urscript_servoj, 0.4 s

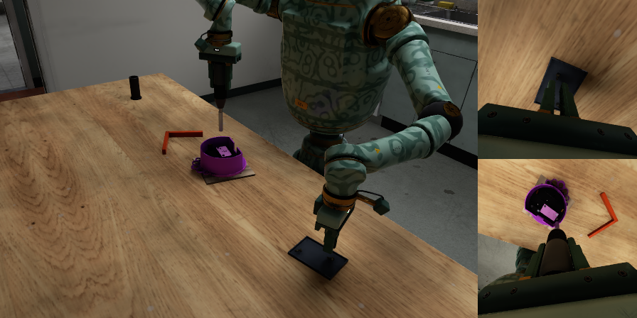R joints 115 18 -103 99 -104 97 14, 454 -39 252, -1 0 -100, 57 -82 -1, 37. L joints 45 56 -38 77 97 -106 -26, 495 474 45, 0 0 -100, 93 37 0, 10. Torso joints 301. Base. Camera 1039 873 649, -50 -70 -52, -82 57 2
servoj([2.0102, 0.3201, -1.7899, 1.7357, -1.8239, 1.6897, 0.2430]) # right
rq_move(169) # right
servoj([0.7919, 0.9738, -0.6644, 1.3367, 1.6863, -1.8536, -0.4544]) # left
rq_move(232) # left
set_torso([0.301])
set_base([0.000, 0.000, 0.0000])

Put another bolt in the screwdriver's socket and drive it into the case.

servoj([2.0122, 0.3204, -1.7887, 1.7362, -1.8230, 1.6911, 0.2428]) # right
rq_move(192) # right
servoj([0.7760, 0.9574, -0.6646, 1.3177, 1.6574, -1.8224, -0.5002]) # left
set_base([0.000, 0.000, 0.0001])
